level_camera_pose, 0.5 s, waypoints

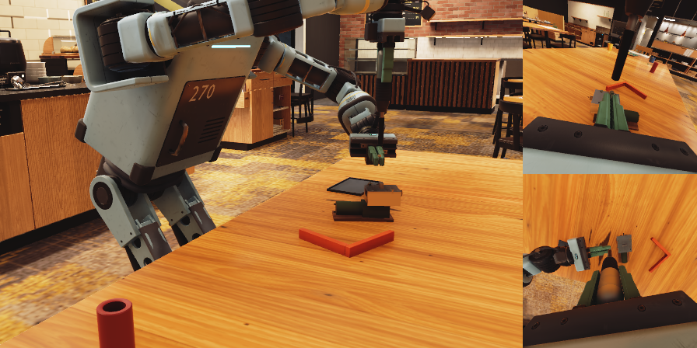R 270 63 1156, -1 100 0, 4 0 -100, 32. L 269 253 1164, -6 17 -98, -100 0 6, 3. Base. Camera 369, 0 24 97, 100 1 0
R567516539499600500504500400032 L567563541494517402400500506003 B500500500

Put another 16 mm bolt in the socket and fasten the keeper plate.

R567521539499600500516500401000 L567563541494517402400500506000
